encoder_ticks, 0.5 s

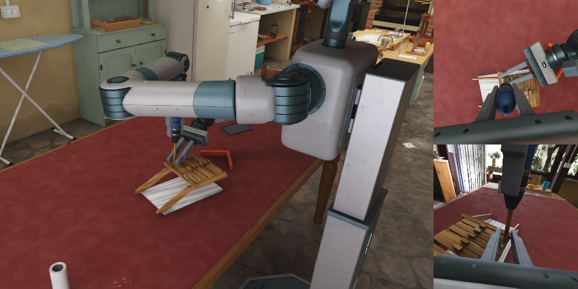R joints 46 28 -71 89 -69 42 -69, 548 86 859, -8 91 -40, 100 9 -1, 27. L joints 82 28 -85 110 83 -93 66, 549 81 979, 1 0 -100, -27 -96 0, 36. Torso joints 763. Camera -262 1065 1594, 48 -75 -46, -82 -56 6
2571,2365,1240,3062,1269,2524,1259,27,2979,2362,1075,3294,2990,991,2794,36,763

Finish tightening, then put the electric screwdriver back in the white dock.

2572,2364,1236,3060,1264,2523,1261,27,2976,2363,1073,3294,2985,994,2793,0,763
